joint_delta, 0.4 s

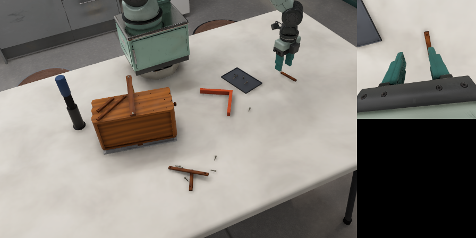R joints -56 61 -3 79 3 39 40, 337 432 72, 0 0 -100, -20 98 0, 46. Camera 1240 -337 920, -67 22 -70, 38 92 -8

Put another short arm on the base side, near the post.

R487553505415493529496500
